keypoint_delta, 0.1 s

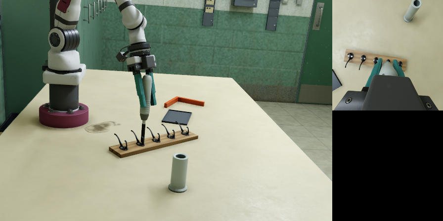R -27 341 1127, 24 94 -25, -72 -1 -70, 30. Camera 1252, 2 31 95, 100 -8 0

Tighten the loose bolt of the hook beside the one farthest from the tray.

R499503500479500480521500521
